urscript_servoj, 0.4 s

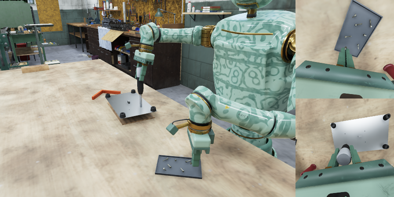R joints 101 56 -80 116 115 -110 95, 517 -249 957, 27 0 -96, 0 -100 0, 31. L joints 59 28 -40 87 102 -136 -122, 558 217 801, -1 -4 -100, -49 -87 4, 2. Torso joints 239. Base. Camera 958 655 1251, -44 -82 -37, -88 48 -2
servoj([1.7574, 0.9710, -1.4032, 2.0266, 2.0005, -1.9144, 1.6528]) # right
rq_move(183) # right
servoj([1.0254, 0.4829, -0.7027, 1.5208, 1.7867, -2.3803, -2.1293]) # left
rq_move(251) # left
set_torso([0.239])
set_base([0.000, 0.000, 0.0000])

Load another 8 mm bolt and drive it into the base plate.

servoj([1.7497, 0.9683, -1.4076, 2.0249, 1.9943, -1.9109, 1.6538]) # right
rq_move(254) # right
servoj([1.0122, 0.5169, -0.6944, 1.5545, 1.8473, -2.2003, -1.4786]) # left
rq_move(247) # left
